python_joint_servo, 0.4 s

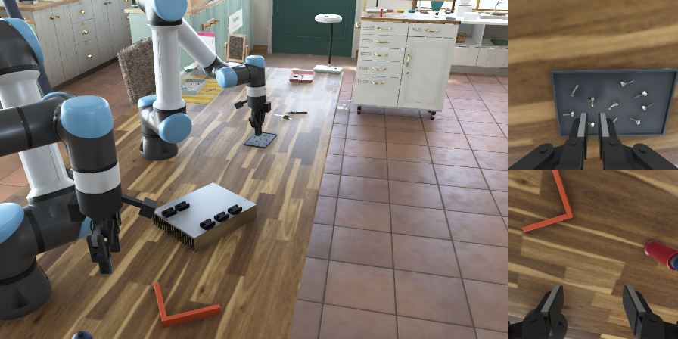R joints -37 -25 124 99 90 -53, 382 -500 244, -1 -1 -100, 27 -96 1, 61. L joints -47 2 137 140 88 -57, 423 605 59, 5 0 -100, 17 99 0, 11. Camera 802 -1122 781, -20 87 -46, 97 22 0
right.servo_j([-0.650, -0.436, 2.169, 1.728, 1.565, -0.922])
right.gripper.move(0.061)
left.servo_j([-0.826, 0.029, 2.383, 2.436, 1.536, -0.994])
left.gripper.move(0.011)

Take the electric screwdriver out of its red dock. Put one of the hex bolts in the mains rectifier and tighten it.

right.servo_j([-0.811, -0.309, 2.022, 1.716, 1.572, -0.920])
